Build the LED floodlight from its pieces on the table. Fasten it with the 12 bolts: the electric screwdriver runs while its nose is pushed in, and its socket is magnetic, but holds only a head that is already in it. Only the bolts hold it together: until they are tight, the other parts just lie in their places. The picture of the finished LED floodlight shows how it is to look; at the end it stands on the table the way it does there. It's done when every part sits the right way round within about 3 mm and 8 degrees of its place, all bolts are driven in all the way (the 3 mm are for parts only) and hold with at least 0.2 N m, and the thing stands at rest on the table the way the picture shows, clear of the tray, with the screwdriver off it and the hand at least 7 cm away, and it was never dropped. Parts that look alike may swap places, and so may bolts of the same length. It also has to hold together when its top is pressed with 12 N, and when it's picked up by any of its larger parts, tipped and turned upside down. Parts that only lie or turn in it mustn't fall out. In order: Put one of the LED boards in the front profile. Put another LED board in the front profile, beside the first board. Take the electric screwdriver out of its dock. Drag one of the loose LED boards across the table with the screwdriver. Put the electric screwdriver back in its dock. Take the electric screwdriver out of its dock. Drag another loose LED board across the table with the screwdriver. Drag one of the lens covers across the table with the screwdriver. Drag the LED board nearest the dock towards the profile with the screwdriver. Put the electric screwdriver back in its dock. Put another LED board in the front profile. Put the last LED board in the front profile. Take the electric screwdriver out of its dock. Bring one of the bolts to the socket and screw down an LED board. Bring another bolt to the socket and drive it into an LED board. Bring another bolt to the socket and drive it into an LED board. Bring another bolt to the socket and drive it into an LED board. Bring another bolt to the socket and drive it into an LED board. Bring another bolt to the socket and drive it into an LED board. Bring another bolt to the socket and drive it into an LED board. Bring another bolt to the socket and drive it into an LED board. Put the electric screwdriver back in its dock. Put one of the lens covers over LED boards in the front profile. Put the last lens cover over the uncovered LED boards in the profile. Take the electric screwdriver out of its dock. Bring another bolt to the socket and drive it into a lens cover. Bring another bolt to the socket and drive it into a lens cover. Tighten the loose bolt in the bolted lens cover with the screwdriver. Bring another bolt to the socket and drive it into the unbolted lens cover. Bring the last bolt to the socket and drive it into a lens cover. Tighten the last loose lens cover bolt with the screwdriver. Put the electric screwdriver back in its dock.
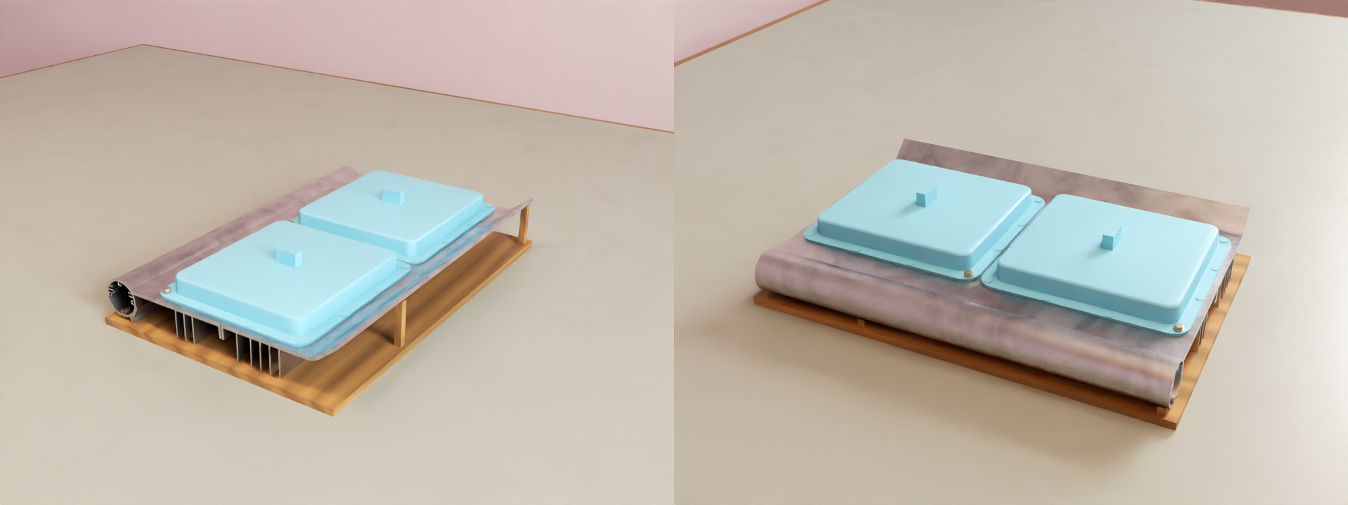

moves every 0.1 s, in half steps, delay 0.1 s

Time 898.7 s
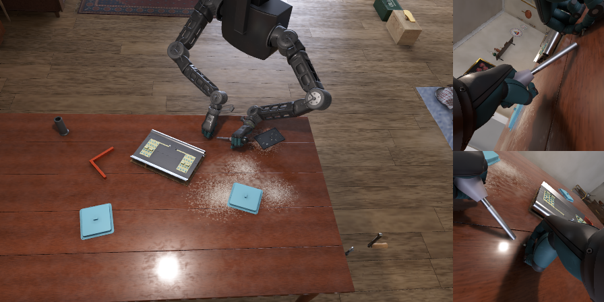C553 R509856535500600500454500411000t518540606i520551607m507544570r490540562e461792626 L544849507495573432570551550000t536437603i520465572m505466571r491469565e632769528

Rm500500497r500501498
Rm500500497r500501498
hold
Rr500501499
Lr499488487
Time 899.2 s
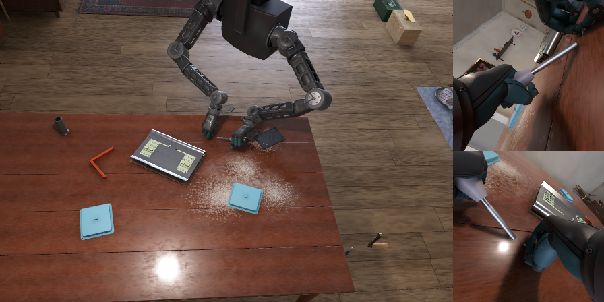C553 R509856535500600500454500411000t517540606i520551607m507544566r490542559e461792626 L544849507495573432570551550000t536437603i519465572m506466571r491469565e632769528

hold
hold
Lm500488487
hold
hold
hold
hold
Lr499488486
hold
hold
hold
Li501490486
hold
hold
hold
hold
Li502490486
Lm501488487
hold
hold
hold
hold
Lm500488487
hold
hold
Lm499488487
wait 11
R501500502 L503498501
R497492504 L513488495m500488487
R494484506 L526476488
R495486503 L530470484
